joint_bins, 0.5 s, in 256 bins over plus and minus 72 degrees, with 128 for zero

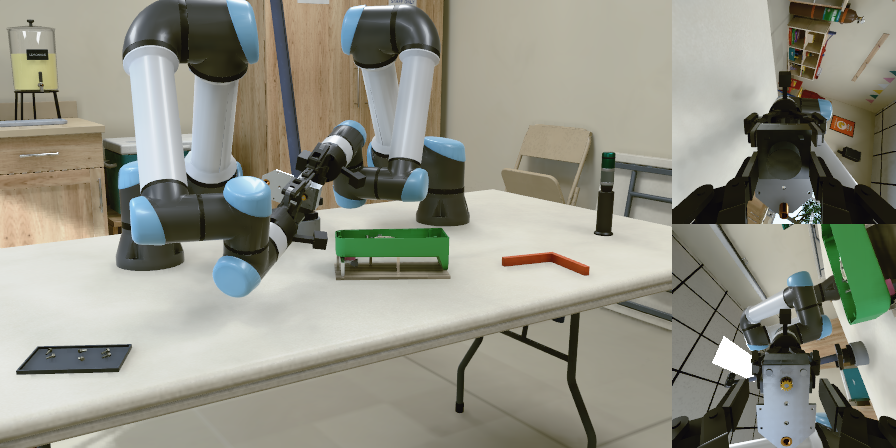R joints -14 38 102 28 53 95, 416 -223 178, -59 76 29, -41 2 -91, 73. L joints 51 34 119 226 89 108, 373 -190 196, 59 -76 -28, 41 -2 91, 50. Camera 1699 -909 452, -84 50 -21, 51 86 0

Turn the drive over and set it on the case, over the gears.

115 125 118 149 145 152 217 120 95 137 57 130 122 119
